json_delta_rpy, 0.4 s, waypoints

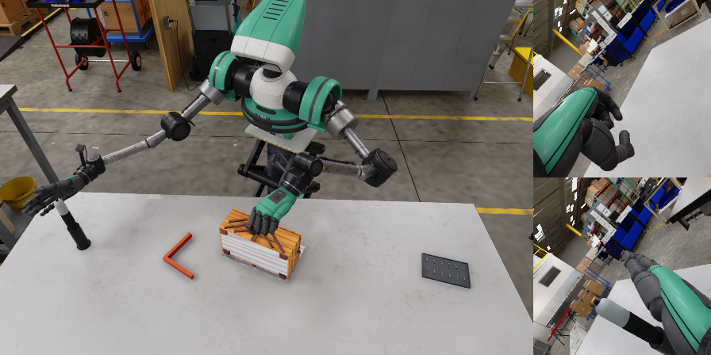R 810 -345 202, 64 77 0, 77 -64 -1, 29, tips 56 104 74, 26 143 97, 4 153 102, -18 145 98, -40 123 85. L 609 309 292, 37 0 -93, -90 26 -36, 8, tips 18 -31 107, 18 -64 108, 7 -44 74, -10 -41 66, -21 -39 59. Base. Camera 1087 646 1053, -60 -40 -69, -54 84 -1

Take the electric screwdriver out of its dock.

{"right": {"position": {"x": 13.1, "y": 64.7, "z": 1.4}, "rotation": {"roll": -0.5, "pitch": -0.5, "yaw": 0.0}, "thumb": {"thumb_x": 0.0, "thumb_y": 0.0, "thumb_z": -0.5}, "index": {"index_x": 0.2, "index_y": -0.7, "index_z": 0.5}, "ring": {"ring_x": -0.1, "ring_y": 0.1, "ring_z": -0.1}, "little": {"little_x": 0.1, "little_y": -0.4, "little_z": 0.2}}, "left": {"position": {"x": 0.0, "y": 0.1, "z": 0.0}, "thumb": {"thumb_x": 0.1, "thumb_y": 0.3, "thumb_z": 0.7}, "index": {"index_x": 0.0, "index_y": 0.5, "index_z": -0.1}, "middle": {"middle_x": 0.0, "middle_y": 0.0, "middle_z": 0.1}, "ring": {"ring_x": 0.0, "ring_y": 0.0, "ring_z": -0.4}, "little": {"little_x": 0.7, "little_y": 0.5, "little_z": 0.2}}}
